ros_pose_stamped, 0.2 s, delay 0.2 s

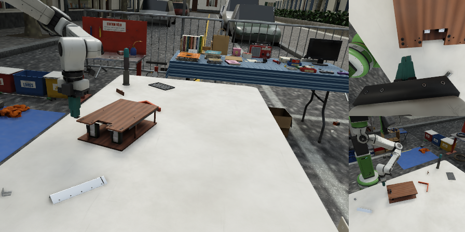R 604 56 883, 0 0 -100, 99 -15 0, 0. Base. Camera 1040 -853 1266, -8 93 -36, 99 12 7
pose: {position: {x: 0.6040, y: 0.0556, z: 0.8829}, orientation: {x: 0.758, y: 0.653, z: -0.001, w: 0.001}}
gripper: {position: 0.0001}
base: {forward: 0.0000, left: 0.0000, turn_left: 0.000}

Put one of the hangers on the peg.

pose: {position: {x: 0.5989, y: 0.0934, z: 0.8871}, orientation: {x: 0.791, y: 0.611, z: -0.002, w: 0.001}}
gripper: {position: 0.0000}
base: {forward: 0.0000, left: 0.0001, turn_left: 0.000}
